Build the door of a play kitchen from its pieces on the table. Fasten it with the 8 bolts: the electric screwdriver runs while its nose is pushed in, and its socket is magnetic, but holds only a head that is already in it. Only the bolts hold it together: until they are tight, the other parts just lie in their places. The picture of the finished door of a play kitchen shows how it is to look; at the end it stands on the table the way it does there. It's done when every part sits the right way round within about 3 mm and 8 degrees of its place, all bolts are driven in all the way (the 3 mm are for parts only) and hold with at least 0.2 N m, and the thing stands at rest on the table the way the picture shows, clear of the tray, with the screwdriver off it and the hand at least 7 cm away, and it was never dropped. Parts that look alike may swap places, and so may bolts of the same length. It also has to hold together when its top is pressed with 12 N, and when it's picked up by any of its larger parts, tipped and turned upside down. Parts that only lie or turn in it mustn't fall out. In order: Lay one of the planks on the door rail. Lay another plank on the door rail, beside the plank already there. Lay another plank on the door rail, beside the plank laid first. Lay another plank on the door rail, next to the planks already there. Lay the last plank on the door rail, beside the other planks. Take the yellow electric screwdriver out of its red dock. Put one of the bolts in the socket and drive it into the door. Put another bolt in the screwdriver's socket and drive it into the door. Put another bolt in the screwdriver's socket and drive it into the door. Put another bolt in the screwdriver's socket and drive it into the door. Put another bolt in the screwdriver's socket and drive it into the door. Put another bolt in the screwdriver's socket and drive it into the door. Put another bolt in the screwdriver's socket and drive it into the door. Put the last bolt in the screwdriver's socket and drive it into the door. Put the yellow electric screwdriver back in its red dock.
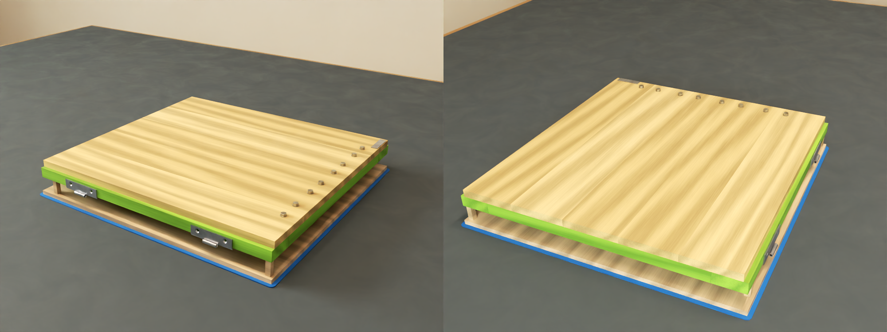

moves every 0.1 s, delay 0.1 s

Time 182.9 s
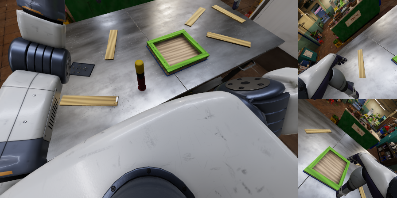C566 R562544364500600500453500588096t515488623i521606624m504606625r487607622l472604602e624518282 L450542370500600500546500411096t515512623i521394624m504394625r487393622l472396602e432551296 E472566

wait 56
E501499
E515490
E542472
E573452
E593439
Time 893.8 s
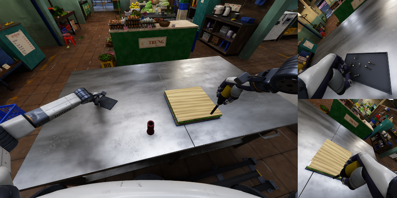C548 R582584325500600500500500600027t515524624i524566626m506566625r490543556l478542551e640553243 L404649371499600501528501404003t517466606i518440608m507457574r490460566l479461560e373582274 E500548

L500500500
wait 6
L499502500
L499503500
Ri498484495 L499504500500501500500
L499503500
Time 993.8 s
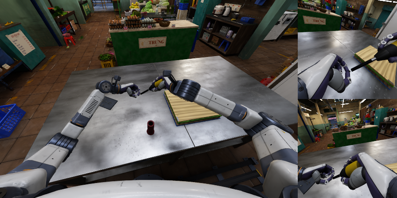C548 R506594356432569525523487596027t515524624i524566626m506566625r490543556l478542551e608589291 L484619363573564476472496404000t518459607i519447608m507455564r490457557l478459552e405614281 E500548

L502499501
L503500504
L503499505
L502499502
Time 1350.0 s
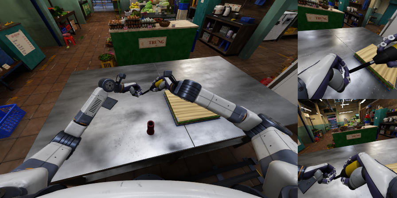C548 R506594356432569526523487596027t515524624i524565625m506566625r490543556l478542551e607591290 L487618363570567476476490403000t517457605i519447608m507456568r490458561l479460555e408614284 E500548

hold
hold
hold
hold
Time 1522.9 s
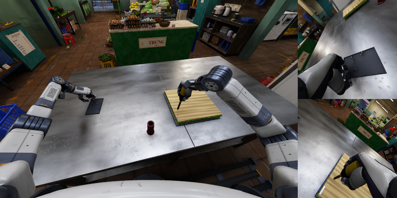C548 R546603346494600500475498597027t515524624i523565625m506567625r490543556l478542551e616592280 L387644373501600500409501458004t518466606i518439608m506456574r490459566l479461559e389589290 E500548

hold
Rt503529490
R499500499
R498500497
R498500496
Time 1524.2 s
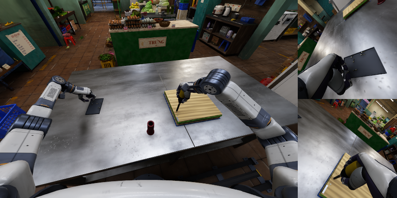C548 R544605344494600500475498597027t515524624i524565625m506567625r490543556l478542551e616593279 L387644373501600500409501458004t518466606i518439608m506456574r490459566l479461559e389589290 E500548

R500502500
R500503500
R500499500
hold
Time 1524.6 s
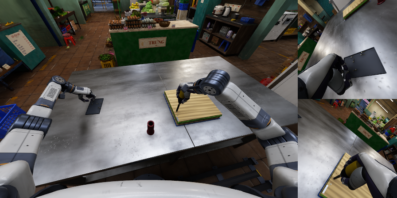C548 R544606344494600500475498597027t515524624i524565625m506567625r490543556l478542551e616593279 L387644373501600501409501458004t518466606i518439608m506456574r490459566l479461559e389589291 E500548

Rm499487495
hold
hold
hold
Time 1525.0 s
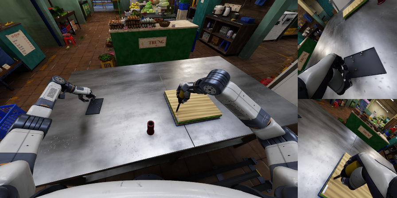C548 R544606344494600500475498597027t515524624i523565625m505567625r490543556l478542551e616593279 L387644373501600500409501458004t518466606i518439608m506456574r490459566l479461559e389589290 E500548

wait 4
R501499503
R502499505
R502500500
R502500494
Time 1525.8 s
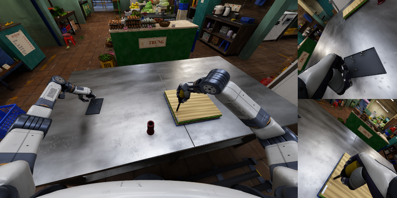C548 R545606345494600500475498597027t516524624i523565625m505566625r490543556l478542551e616593279 L387644373501600500409501458004t518466606i518439608m506456574r490459566l479461559e389589290 E500548

R500500497500500500500
R498500505
R499500502
R501500495
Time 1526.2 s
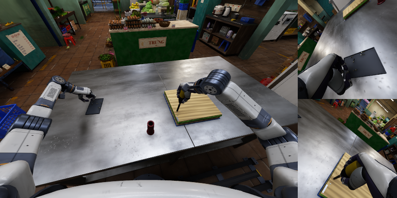C548 R545606345494600500475499597027t516524624i523565625m505566625r490543556l478542551e616593279 L387644373501600501409501458004t518466606i518439608m506456574r490459566l479461559e389589291 E500548

R500500497
R498500504t502529490
R499500502
R501500496
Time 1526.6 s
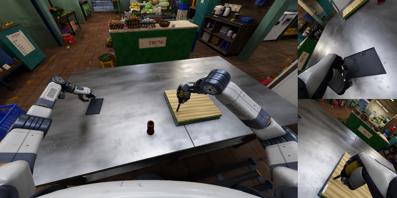C548 R544606345494600500475499597027t516524624i523565625m505566625r490543556l478542551e616593279 L387644373501600501409501458004t518466606i518439608m506456574r490459566l479461559e389589291 E500548

R500499498
R498498504
R499499502
R501500495
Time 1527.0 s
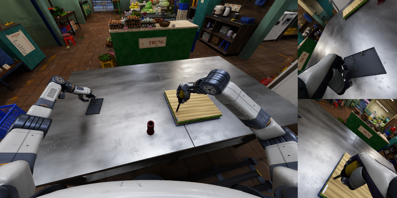C548 R544606345494600500475498597027t516524624i523565625m505566625r490543556l478542551e616593279 L387644373501600500409501458004t518466606i518439608m506456574r490459566l479461559e389589291 E500548

R500500497t501529490
R498499504
R498500502
R500500496
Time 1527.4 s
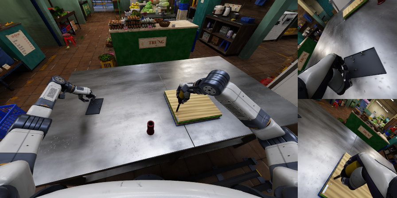C548 R544606345494600500475498597027t515524624i523565625m505567625r490543556l478542551e616594279 L387644373501600500409501458004t518466606i518439608m506456574r490459566l479461559e389589291 E500548

R500500497
R499500504
R499500502
R500500495
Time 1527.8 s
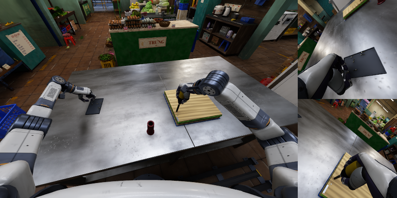C548 R544607344494600500475498597027t515524624i523565625m505567625r490543556l478542551e616594279 L387644373501600500409501458004t518466606i518439608m506456574r490459566l479461559e389589291 E500548

R501500495
R502500501
R501500503i499487496
R500500502
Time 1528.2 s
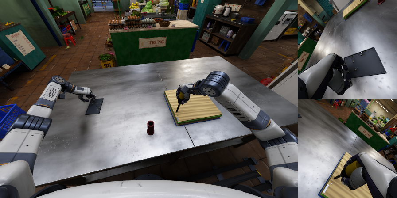C548 R544607344494600500475498597027t515524624i523565625m505567625r490543556l478542551e616594278 L387644373501600500409501458004t518466606i518439608m506456574r490459566l479461559e389589291 E500548

R500500500t503529490
R500500500
R500500500
R500500500
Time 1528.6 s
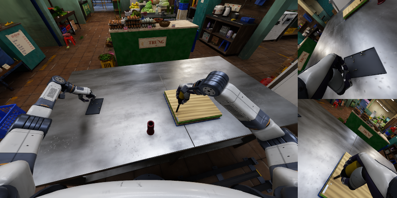C548 R544608344494600500475498597027t515524624i525565625m506567625r490543556l478542551e616594278 L387644373501600500409501458004t518466606i518439608m506456574r490459566l479461559e389589290 E500548

hold
hold
hold
hold
Re491514499
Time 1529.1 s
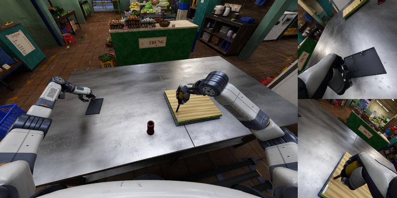C548 R544608344494600500475499597027t515524624i525565625m506567625r490543556l478542551e616594278 L387644373501600500409501458004t518466606i518439608m506456574r490459566l479461559e389589290 E500548

hold
hold
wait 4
Ri497487496
hold
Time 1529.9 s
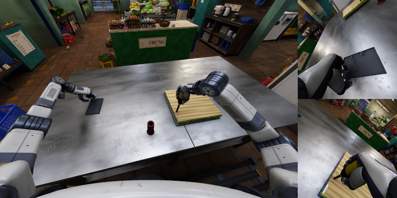C548 R544608344494600500475499597027t515524624i525565625m506567625r490543556l478542551e614598278 L387644373501600500409501458004t518466606i518439608m506456574r490459566l479461559e389589290 E500548

hold
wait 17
Rt503529491
hold
hold
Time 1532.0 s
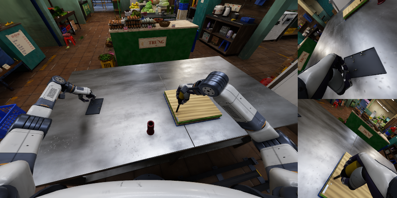C548 R544608344494600500475499597027t515524624i524565625m505567625r490543556l478542551e614598278 L387644373501600500409501458004t518466606i518439608m506456574r490459566l479461559e389589290 E500548

Rt503529490
hold
hold
hold
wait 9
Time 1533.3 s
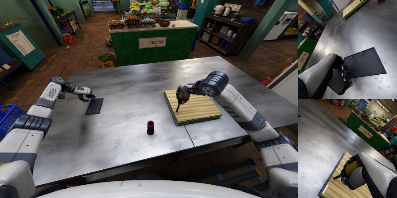C548 R544608344494600500475499597027t515524624i524565625m505567625r490543556l478542551e614598278 L387644373501600500409501458004t518466606i518439608m506456574r490459566l479461559e389589290 E500548

hold
hold
hold
hold
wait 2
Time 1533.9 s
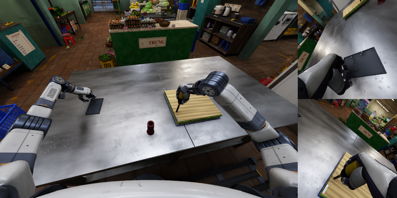C548 R544608344494600500475499597027t515524624i524565625m505567625r490543556l478542551e614598278 L387644373501600500409501458004t518466606i518439608m506456574r490459566l479461559e389589290 E500548

hold
hold
hold
hold
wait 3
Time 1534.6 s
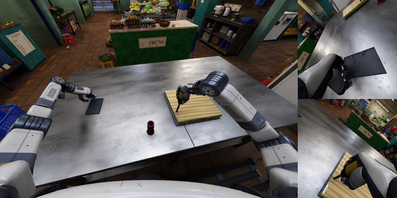C548 R544608344494600500475499597027t515524624i524565625m505567625r490543556l478542551e614598278 L387644373501600500409501458004t518466606i518439608m506456574r490459566l479461559e389589290 E500548

hold
hold
Rt502529491
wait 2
Rt502529490
hold
R500500500
R500502500
R500504500
R500505500
hold
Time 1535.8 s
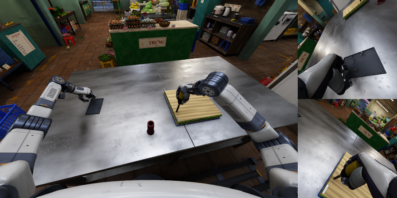C548 R544608344494600500475498597027t515524624i524565625m505567625r490543556l478542551e614598278 L387644373501600501409501458004t518466606i518439608m506456574r490459566l479461559e389589291 E500548

R500504500
R500505500
hold
R500505500
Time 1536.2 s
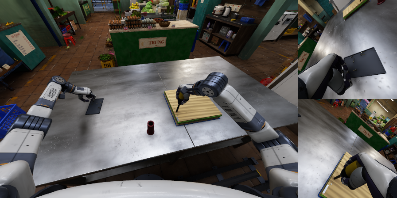C548 R544609344494600500475498597027t515524624i524565625m505567625r490543556l478542551e614598278 L387644373501600501409501458004t518466606i518439608m506456574r490459566l479461559e389589291 E500548

R500505500
hold
R500506500
hold
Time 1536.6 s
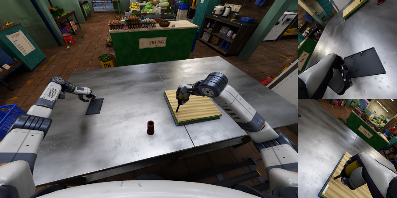C548 R544609344494600500475498597027t515524624i524565625m505567625r490543556l478542551e614598277 L387644373501600501409501458004t518466606i518439608m506456574r490459566l479461559e389589291 E500548

hold
hold
hold
R500506500
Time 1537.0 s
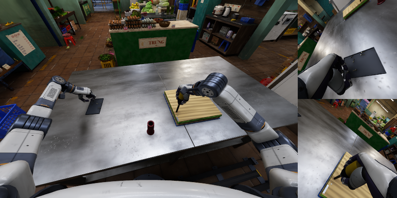C548 R544609344494600500475498597027t515524624i524565625m505567625r490543556l478542551e614598277 L387644373501600501409501458004t518466606i518439608m506456574r490459566l479461559e389589291 E500548

hold
hold
hold
hold
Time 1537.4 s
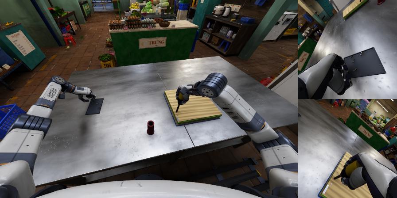C548 R544609345494600500475498597027t515524624i524565625m505566625r490543556l478542551e614598277 L387644373501600501409501458004t518466606i518439608m506456574r490459566l479461559e389589291 E500548

R500506500
hold
Rt502529490
hold
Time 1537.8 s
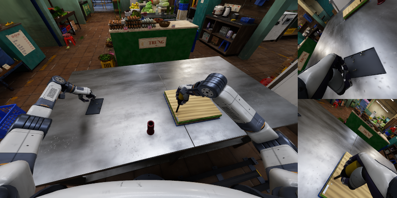C548 R544610345494600500475498597027t515524624i524565625m505566625r490543556l478542551e614598277 L387644373501600501409501458004t518466606i518439608m506456574r490459566l479461559e389589291 E500548

R500506500
hold
hold
hold
